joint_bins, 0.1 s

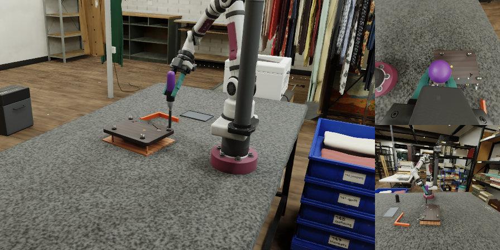R joints 35 11 121 14 78 -152, 293 -48 215, 15 55 -82, 97 -26 0, 32. Camera -286 1144 587, 36 -86 -36, -92 -40 4

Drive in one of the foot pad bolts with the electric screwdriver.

128 128 129 128 127 128 0
